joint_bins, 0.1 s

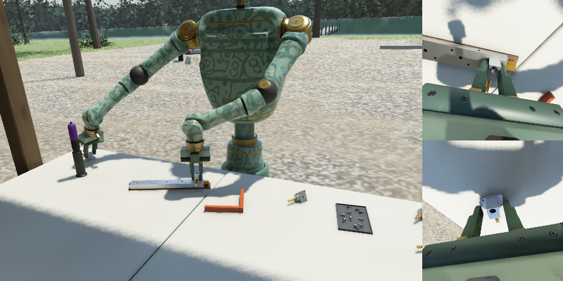R joints 33 51 -46 36 69 -64 -78, 367 -667 27, -4 -34 -94, 99 -11 0, 38. L joints 53 -6 -84 49 78 -86 -72, 433 -42 45, 0 0 -100, -40 92 0, 19. Torso joints 434. Base. Camera 1419 505 618, -84 -41 -35, -42 91 -4

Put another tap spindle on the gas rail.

130 126 128 123 127 130 125 88 128 128 128 128 128 128 128 0 128 128 128 128
